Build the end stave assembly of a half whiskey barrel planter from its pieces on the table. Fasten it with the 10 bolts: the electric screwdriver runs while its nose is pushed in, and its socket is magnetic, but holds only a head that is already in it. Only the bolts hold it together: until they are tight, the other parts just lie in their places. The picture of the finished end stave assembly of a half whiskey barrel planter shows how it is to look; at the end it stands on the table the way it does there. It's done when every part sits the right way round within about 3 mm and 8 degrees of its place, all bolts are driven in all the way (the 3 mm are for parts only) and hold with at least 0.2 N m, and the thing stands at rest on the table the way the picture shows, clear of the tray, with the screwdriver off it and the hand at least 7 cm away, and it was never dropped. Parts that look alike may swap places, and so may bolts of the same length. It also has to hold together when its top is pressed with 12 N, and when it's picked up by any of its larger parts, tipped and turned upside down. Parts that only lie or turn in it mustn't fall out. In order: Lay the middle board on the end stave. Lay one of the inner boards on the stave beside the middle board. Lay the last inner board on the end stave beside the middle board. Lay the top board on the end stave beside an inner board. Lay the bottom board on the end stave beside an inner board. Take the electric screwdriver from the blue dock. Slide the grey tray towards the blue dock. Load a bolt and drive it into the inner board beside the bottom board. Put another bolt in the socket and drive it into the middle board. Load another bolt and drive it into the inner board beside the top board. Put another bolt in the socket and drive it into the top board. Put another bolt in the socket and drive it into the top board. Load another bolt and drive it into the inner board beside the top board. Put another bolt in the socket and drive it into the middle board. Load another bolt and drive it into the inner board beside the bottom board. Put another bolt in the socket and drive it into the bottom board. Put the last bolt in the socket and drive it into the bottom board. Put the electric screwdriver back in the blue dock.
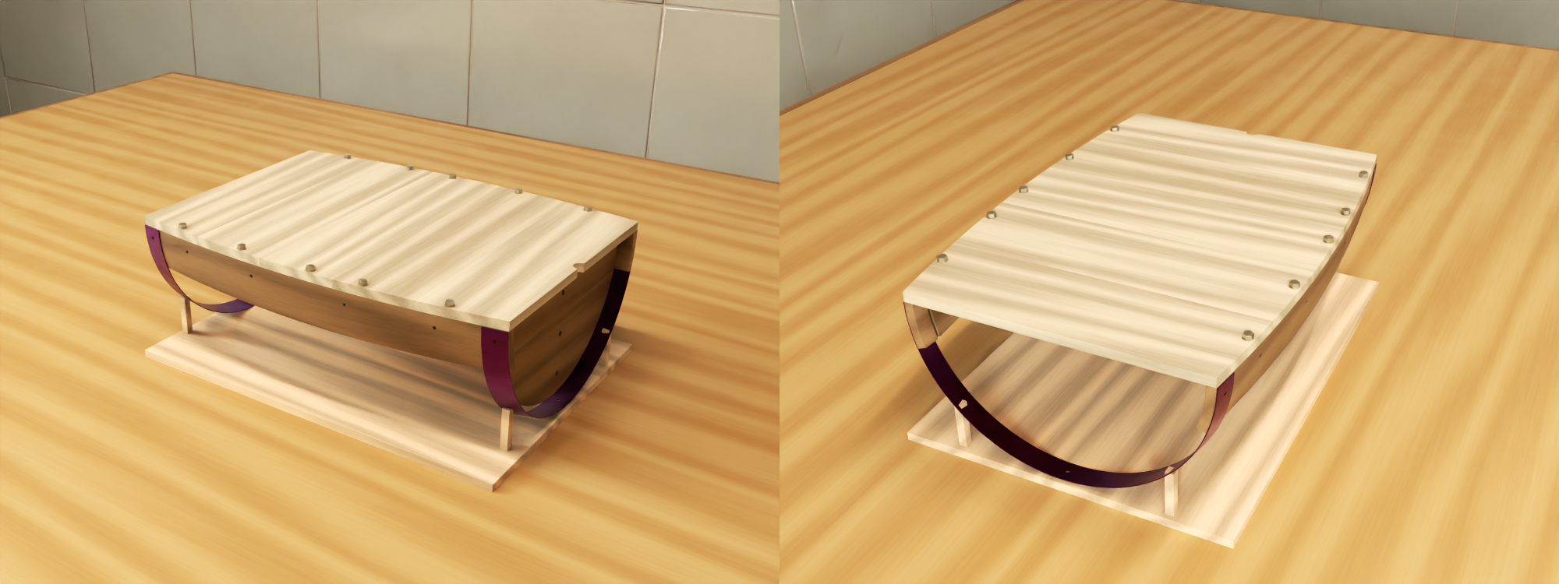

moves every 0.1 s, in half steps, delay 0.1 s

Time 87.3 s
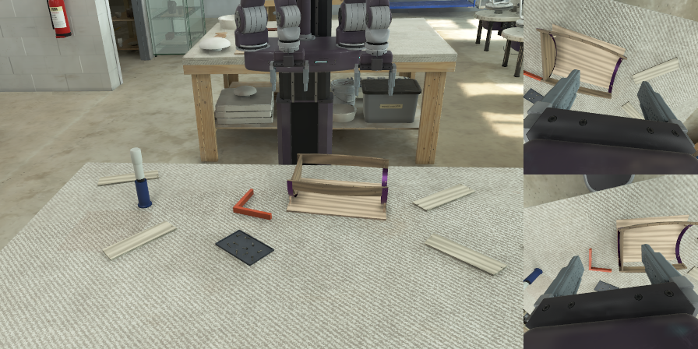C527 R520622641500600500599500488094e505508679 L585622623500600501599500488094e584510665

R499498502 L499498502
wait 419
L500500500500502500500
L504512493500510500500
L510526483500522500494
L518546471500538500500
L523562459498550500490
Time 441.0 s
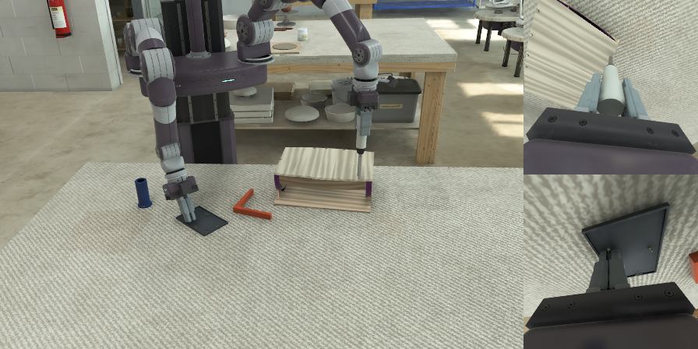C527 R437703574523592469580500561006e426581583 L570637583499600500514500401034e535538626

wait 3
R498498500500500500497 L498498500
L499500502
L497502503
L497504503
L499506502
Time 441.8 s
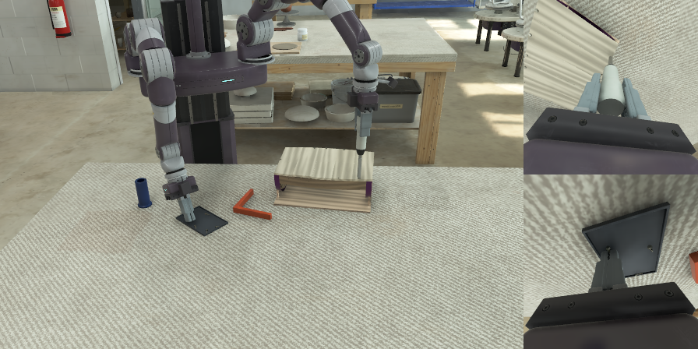C527 R437703574523592469580500561002e426581583 L570638583500600500514500401034e535538626

L499508502
L499510502
hold
hold
L498506500
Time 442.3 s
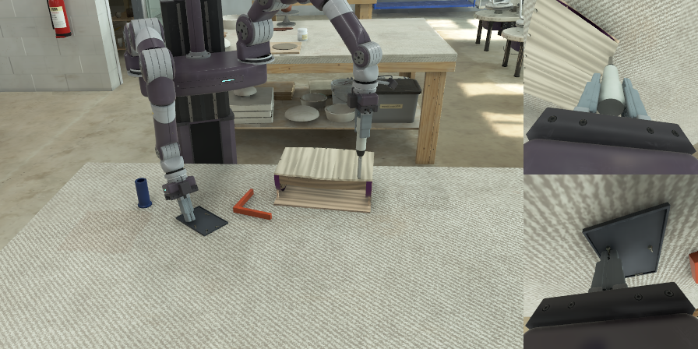C527 R437703574523592469580500561002e426581583 L570639583499600500514500401034e535539626

hold
L499506502
hold
L499506502
hold
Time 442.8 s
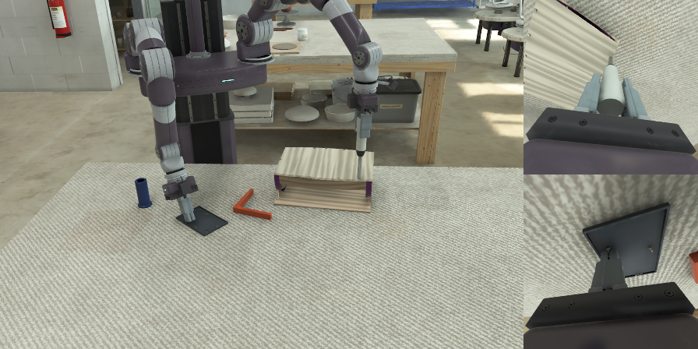C527 R437703574523592469580500561002e426581583 L570639583499600500514500401034e535539626

R500496502
R500490502501504498500 L499506502
R501474504504512491500
R506458507508524482500 L499506502
R513450511515544470500
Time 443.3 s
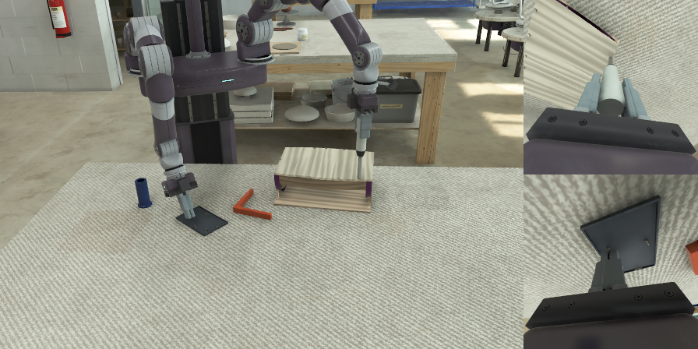C527 R437699574526592469583495555002e425578583 L570639583499600500514500401034e535539626

R521450518524560461500 L499506502
R528456524528564456500
R534464529534564453500 L499508502
R537470532538562454500
R540474536542558453500
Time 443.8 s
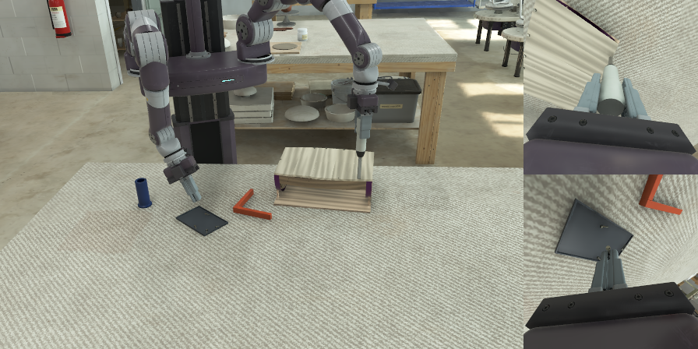C527 R444687580543586472589454496002e423570583 L570640583499600500514500401034e535540625

R544478537548556453500
R545482541555554454500
R547484542557550455500
R550486545562548458500
R551488547564542460500 L499508502
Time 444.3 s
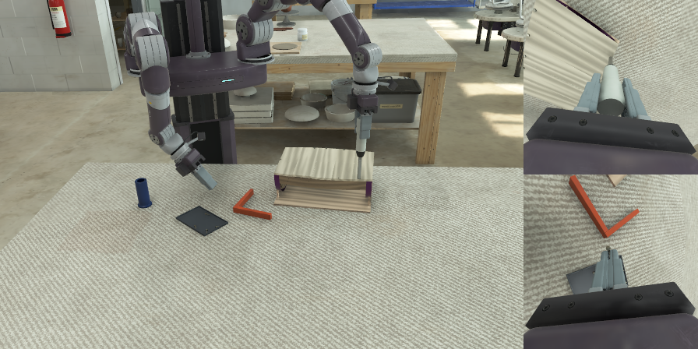C527 R457682591565574484547444431002e424572582 L570640583499600500514500401034e535540625

R553486549567538461500
R555484548572532466500
R550482543567526471500
R535486533549516480500
R522492521530508487500
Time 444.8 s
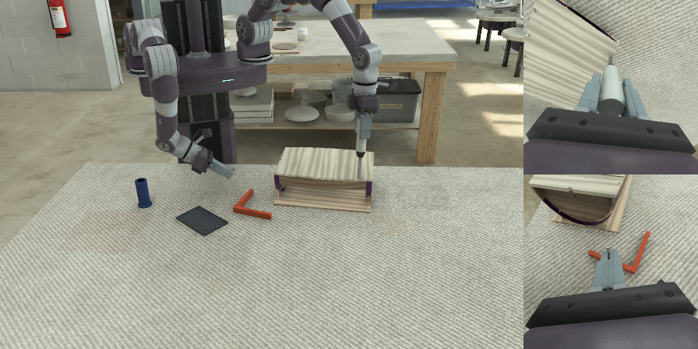C527 R471678603583556502508491401002e429579583 L570640583499600500514500401034e535540625

R511496510515504492500
hold
R499498502
hold
hold
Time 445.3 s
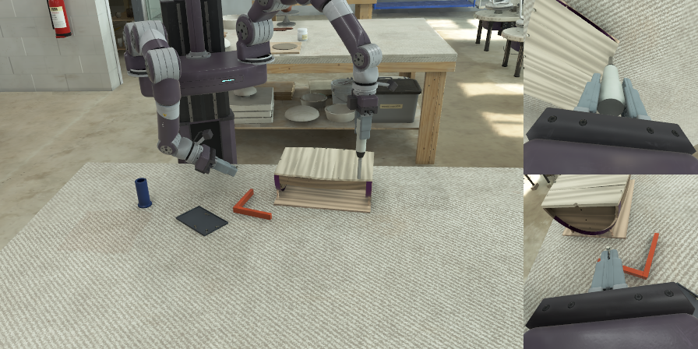C527 R473677605585552505505501400002e430581584 L570640583499600500514500401034e535540625

hold
hold
hold
hold
hold
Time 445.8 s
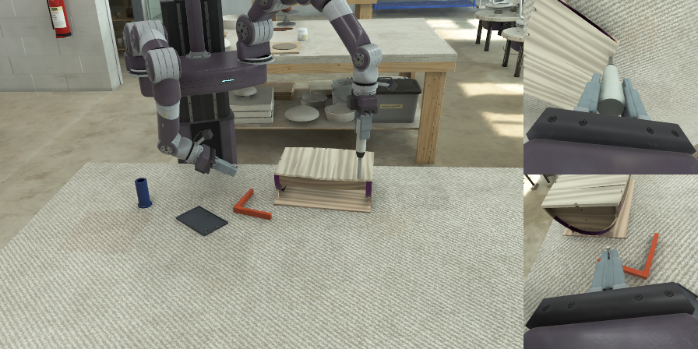C527 R473677605585552505505500400002e430581584 L570640583499600500515500401034e535540625

hold
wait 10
L499506502500498500500
L499504502500494500500
L499492502500492500500
L499474502
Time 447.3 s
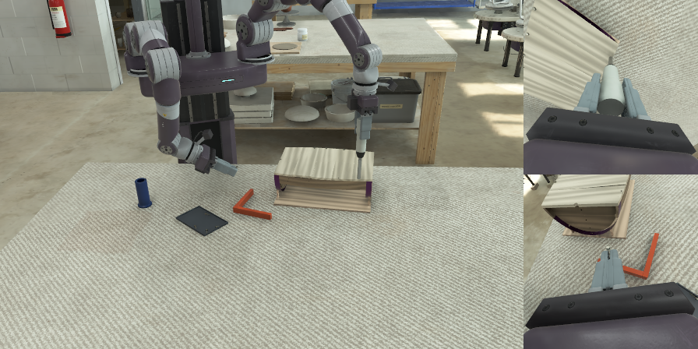C527 R473677605585552505505500400002e430581584 L570640583499600500516500401034e535540625

L499458502
L497444503
L497458503
hold
L498496500
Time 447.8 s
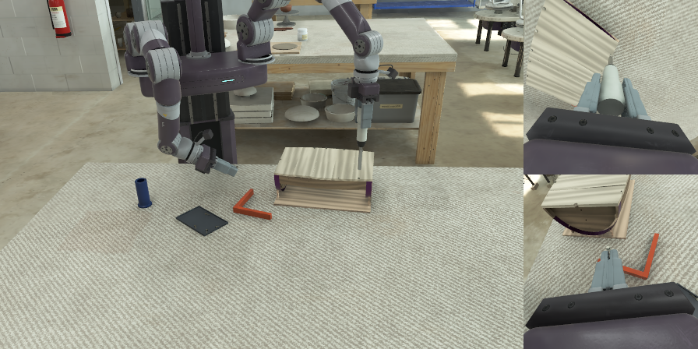C527 R473677605585552505505500400002e430581584 L570631583499600500518500402034e533534628

hold
hold
hold
hold
hold
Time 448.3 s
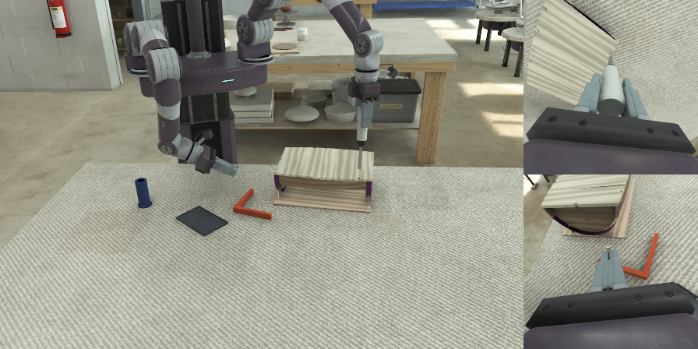C527 R473677604585552505505500400002e430581584 L570631583499600500518500402034e533534628

hold
hold
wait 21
L494492501
L486484503500498500500
L471474509500494500500
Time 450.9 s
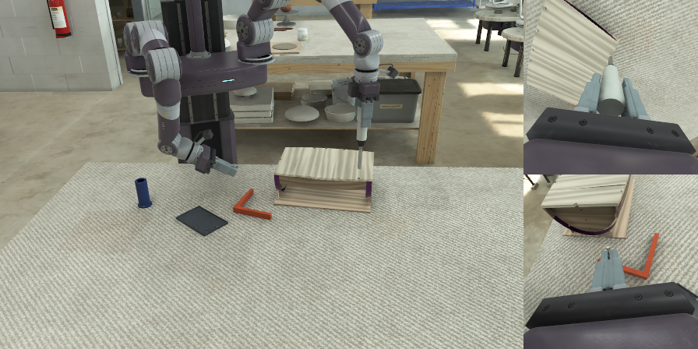C527 R473677604585552505505501400002e430581584 L570631583499600500518500402034e533534628

L448466515500486500500
L424462518500482500500
L408464520500480500500
L402470522500478502500
R498498500 L401476524500478502500
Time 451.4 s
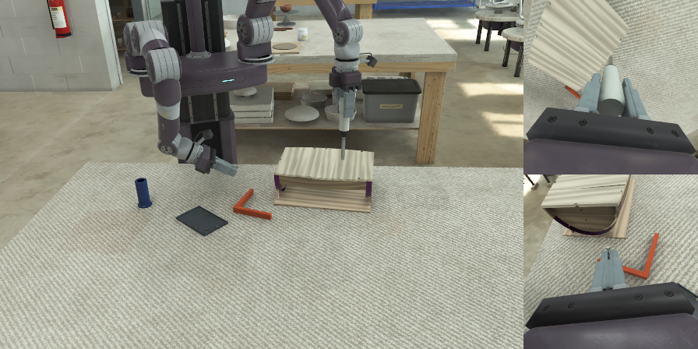C527 R473677605585552505505501400002e430581584 L554623587500600499531499405034e523523633

L401482524502478501500
L399486525502478501500
L398488523500478502500
L398492523500478502500
L401494524500478502500
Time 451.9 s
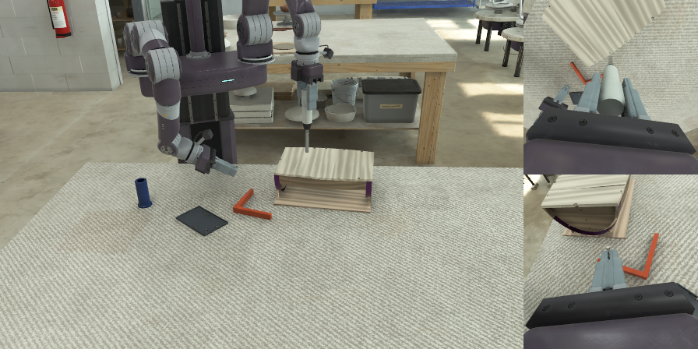C527 R473677604585552505505501400002e430581584 L527619592500600500551499414034e508514640

L401498524500478502500
L399502525500478502500
L401506524500478502500
L403510524500478502500
L405512523500478502500
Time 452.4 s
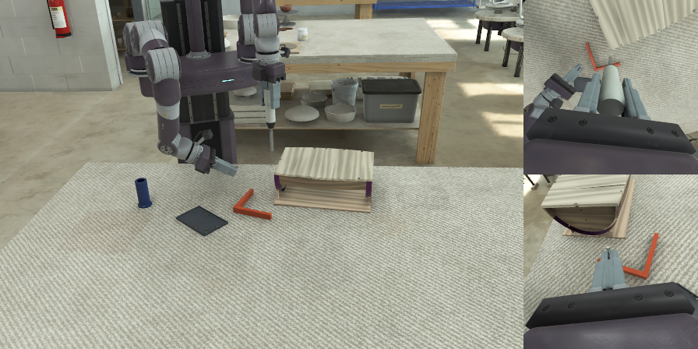C527 R473677604585552505505501400002e430581584 L500620599501600500568499427034e495510645

L411516522500480502500
L423522521501482504500
L438524515501484504500
L455524511500488502500
L471522507500492500500
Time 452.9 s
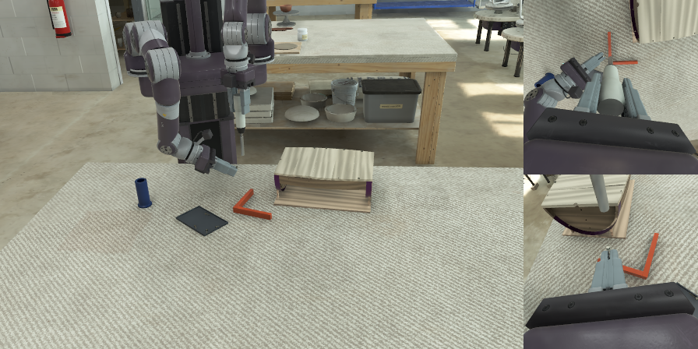C527 R473677604585552505505500400002e430581584 L478626604500600500581500441034e486512644

L485516506
L493506504500498502500
hold
L500498502
hold
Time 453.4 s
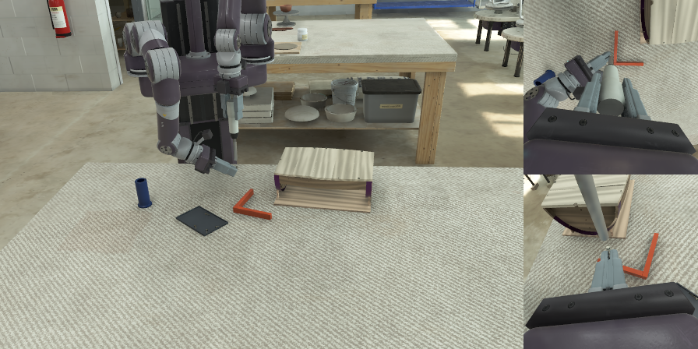C527 R473677604585552505505501400002e430581584 L474630604500600501583501444034e484514642

L499498502
hold
hold
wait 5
L500502502500502500500
L501514504500508500500
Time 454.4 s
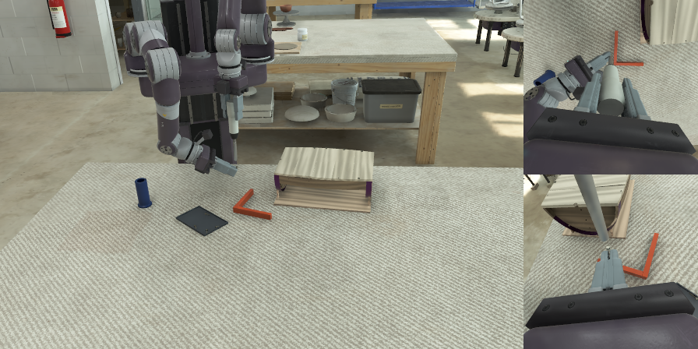C527 R473677604585552505505501400002e430581584 L474630604500600501583501444034e483514641

L499520504500510500500
L499514502
L500508502
L500504502
L499502502
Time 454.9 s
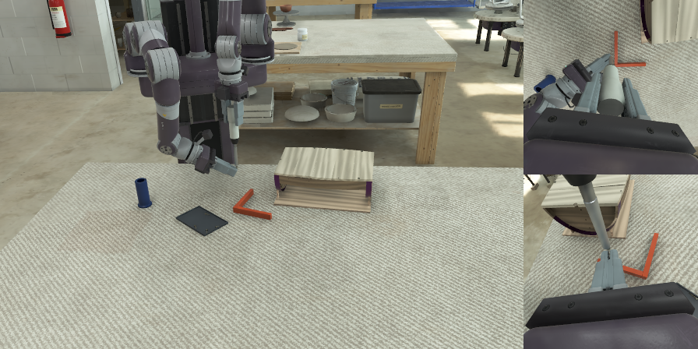C527 R473677604585552505505501400002e430581584 L474634605500600501580501440034e483517638

L497500503498494499500
L497498503498492499500
L500498500500494500500
L501498498500494502500
L502498500500494500500
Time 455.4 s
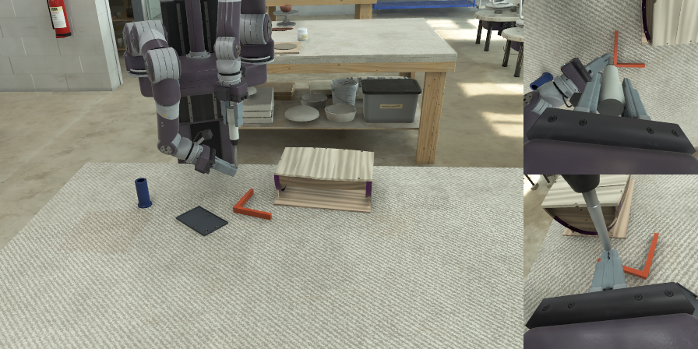C527 R473677604585552505505500400002e430581584 L474635604500600500583500444034e482517638

L503498503
L501498506500498500500
L499498506
L497498505500496500500
L497498503
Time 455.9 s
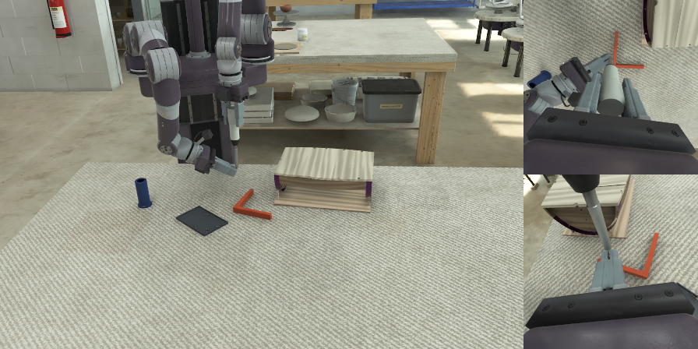C527 R473677604585552505505501400002e430581584 L474635605500600500585500447034e483517638

L498498500
L500498498
L502498500500502500500
L502498501500506500500
L501498504498506500500
